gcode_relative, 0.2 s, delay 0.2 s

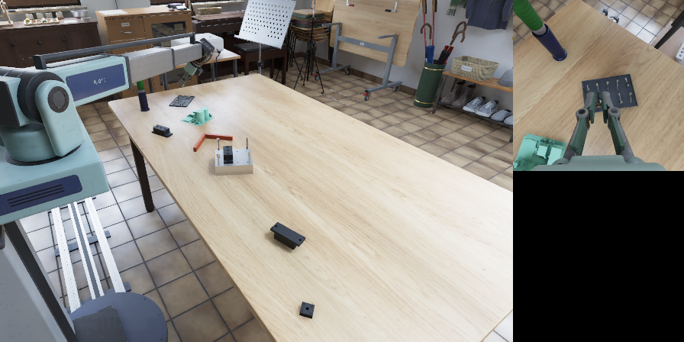R 689 747 876, -41 46 -79, 74 67 0, 11. Base. Camera 94 -851 1428, 46 70 -55, 84 -55 1

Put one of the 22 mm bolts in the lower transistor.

G91 G1 X-23.0 Y-20.5 Z3.4 A-5.8 B-4.8 C-1.7 S7.7
